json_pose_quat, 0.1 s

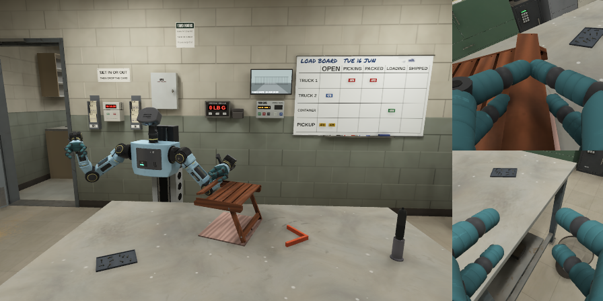R 442 -271 321, 66 67 -34, 71 -70 0, 45, tips 18 -31 131, 19 31 131, -19 31 131, -19 -31 131. L 390 581 240, 98 -4 -19, -9 -96 -28, 0, tips 19 8 127, 19 -5 126, -19 -23 131, -19 24 131. Base. Camera 1633 1053 625, -93 -31 -18, -31 95 0
{"right": {"position": [0.442, -0.271, 0.321], "rotation": [0.222, -0.755, -0.315, -0.530], "gripper": 0.045, "thumb": [0.018, -0.031, 0.131], "index": [0.019, 0.031, 0.131], "middle": [-0.019, 0.031, 0.131], "ring": [-0.019, -0.031, 0.131]}, "left": {"position": [0.390, 0.581, 0.240], "rotation": [0.078, -0.760, 0.127, -0.632], "gripper": 0.000, "thumb": [0.019, 0.008, 0.127], "index": [0.019, -0.005, 0.126], "middle": [-0.019, -0.023, 0.131], "ring": [-0.019, 0.024, 0.131]}, "base": [0.000, 0.000, 0.000]}

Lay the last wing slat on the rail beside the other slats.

{"right": {"position": [0.442, -0.270, 0.321], "gripper": 0.046}, "left": {"position": [0.389, 0.580, 0.239], "thumb": [0.019, 0.006, 0.126], "index": [0.019, -0.001, 0.124], "middle": [-0.019, -0.001, 0.123], "ring": [-0.019, 0.001, 0.123]}}
